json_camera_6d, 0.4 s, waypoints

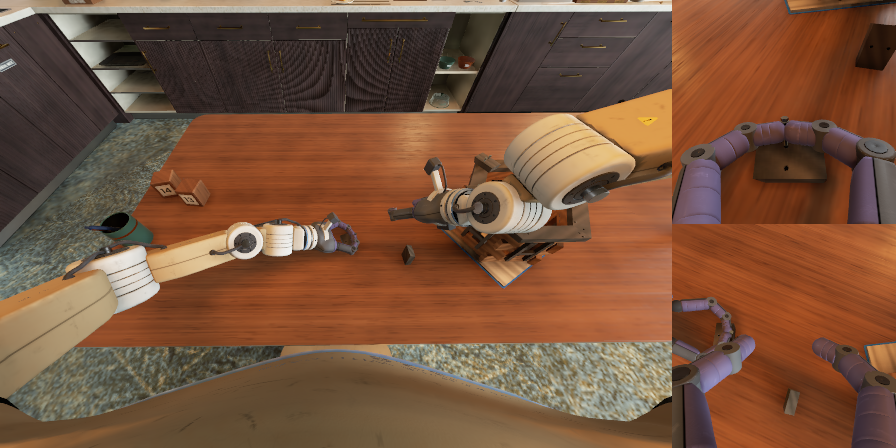R 159 -39 513, -24 -8 97, 92 -32 21, 48, tips 0 -33 146, 0 32 146. L 55 32 645, 79 -1 61, 41 75 -52, 0, tips 0 7 130, 0 -6 130. Base. Head 0 55. Camera 580, 0 -57 -82
{"right": {"position": [0.159, -0.039, 0.513], "rotation": [-0.291, -0.945, -0.150, 0.925, -0.318, 0.208], "gripper": 0.048, "thumb": [0.000, -0.033, 0.146], "index": [0.000, 0.032, 0.146]}, "left": {"position": [0.055, 0.032, 0.645], "rotation": [0.458, -0.660, -0.595, 0.408, 0.751, -0.519], "gripper": 0.000, "thumb": [0.000, 0.007, 0.130], "index": [0.000, -0.006, 0.130]}, "base": [0.000, 0.000, 0.000], "head": [0.000, 0.961]}

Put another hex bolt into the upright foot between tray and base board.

{"right": {"position": [0.159, -0.039, 0.513], "rotation": [-0.292, -0.945, -0.150, 0.925, -0.318, 0.208], "gripper": 0.049, "thumb": [0.000, -0.033, 0.145], "index": [0.000, 0.032, 0.146]}, "left": {"position": [0.055, 0.036, 0.648], "rotation": [0.428, -0.662, -0.616, 0.408, 0.749, -0.522], "gripper": 0.000, "thumb": [0.000, 0.004, 0.127], "index": [0.000, 0.002, 0.124]}, "base": [0.000, 0.000, 0.000], "head": [0.001, 0.961]}
